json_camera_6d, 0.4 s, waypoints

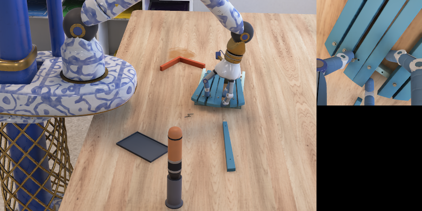R 211 -32 1851, -25 82 51, 95 31 -2, 62, tips 0 -38 147, 34 20 147, -34 20 147. Base. Camera 903, 0 -88 -48
{"arm": {"position": [0.211, -0.032, 1.851], "rotation": [0.175, -0.478, 0.861, 0.952, 0.306, -0.023], "gripper": 0.062, "thumb": [0.000, -0.038, 0.147], "index": [0.034, 0.020, 0.147], "middle": [-0.034, 0.020, 0.147]}, "base": [0.000, 0.000, 0.000]}

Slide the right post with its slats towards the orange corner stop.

{"arm": {"position": [0.211, -0.032, 1.851], "rotation": [0.175, -0.479, 0.860, 0.951, 0.309, -0.021], "gripper": 0.046, "thumb": [0.000, -0.032, 0.146], "index": [0.030, 0.015, 0.146], "middle": [-0.031, 0.015, 0.146]}, "base": [0.000, 0.000, 0.000]}
